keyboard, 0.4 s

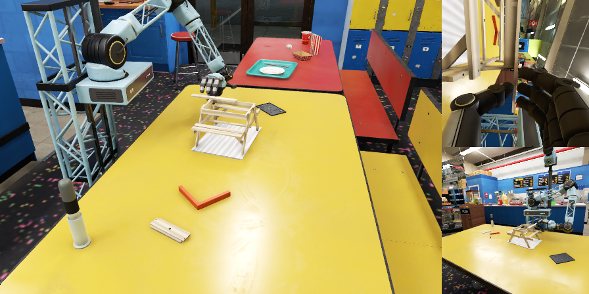R -62 564 1502, -24 0 -97, 1 -100 0, 4, tips 0 -14 170, 30 13 175, 0 13 175, -30 13 175. Base. Camera 729, 0 49 87, 100 1 0

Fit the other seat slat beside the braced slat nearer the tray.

> a2 s5 z19 thumb 0 -13 6 index 0 10 4 middle 0 10 3 ring 0 10 4
